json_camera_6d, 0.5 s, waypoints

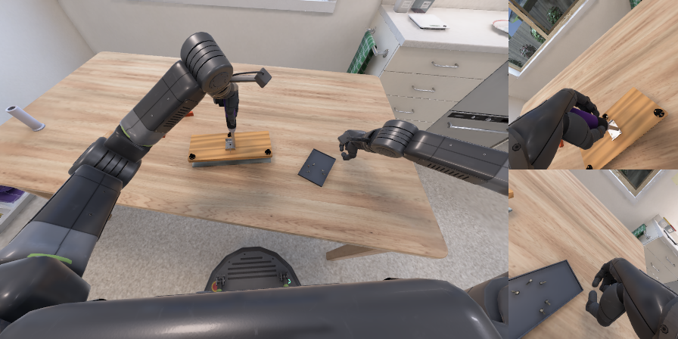R 322 -57 629, -1 53 85, 7 -84 53, 1, tips 17 36 106, 18 59 108, 7 44 74, -10 40 66, -21 39 60. L -69 -163 525, -4 56 83, -7 83 -56, 20, tips 21 -27 123, 23 -61 124, 5 -63 124, -10 -43 56, -22 -42 51. Base. Head -3 53. Camera 557, 0 -53 -85
{"right": {"position": [0.322, -0.057, 0.629], "rotation": [-0.998, -0.060, 0.028, 0.066, -0.844, 0.532], "gripper": 0.001, "thumb": [0.017, 0.036, 0.106], "index": [0.018, 0.059, 0.108], "middle": [0.007, 0.044, 0.074], "ring": [-0.010, 0.040, 0.066], "little": [-0.021, 0.039, 0.060]}, "left": {"position": [-0.069, -0.163, 0.525], "rotation": [0.997, 0.077, -0.004, -0.065, 0.825, -0.561], "gripper": 0.020, "thumb": [0.021, -0.027, 0.123], "index": [0.023, -0.061, 0.124], "middle": [0.005, -0.063, 0.124], "ring": [-0.010, -0.043, 0.056], "little": [-0.022, -0.042, 0.051]}, "base": [0.000, 0.000, 0.000], "head": [-0.059, 0.922]}

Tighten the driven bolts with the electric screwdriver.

{"right": {"position": [0.322, -0.058, 0.629], "rotation": [-0.998, -0.061, 0.028, 0.066, -0.843, 0.533], "gripper": 0.001, "thumb": [0.017, 0.035, 0.106], "index": [0.018, 0.059, 0.108], "middle": [0.006, 0.044, 0.074], "ring": [-0.010, 0.040, 0.066], "little": [-0.021, 0.039, 0.060]}, "left": {"position": [-0.068, -0.156, 0.532], "rotation": [0.997, 0.083, -0.008, -0.073, 0.819, -0.569], "gripper": 0.004, "thumb": [0.018, -0.057, 0.112], "index": [0.021, -0.048, 0.120], "middle": [0.005, -0.049, 0.118], "ring": [-0.010, -0.042, 0.056], "little": [-0.021, -0.042, 0.051]}, "base": [0.000, 0.000, 0.000], "head": [-0.059, 0.922]}
